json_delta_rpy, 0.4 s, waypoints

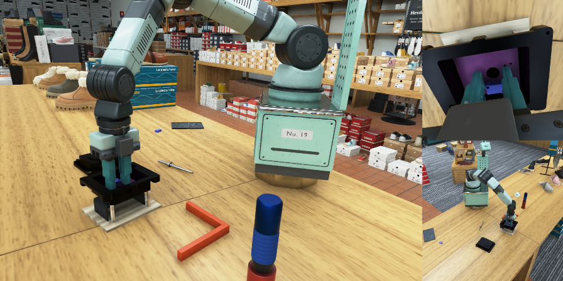R 396 310 74, 0 0 -100, 51 86 0, 27. Camera 81 870 389, 17 -93 -32, -98 -19 4

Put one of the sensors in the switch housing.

{"arm": {"position": {"x": 0.2, "y": 0.0, "z": 0.1}, "grip": 0.45}}
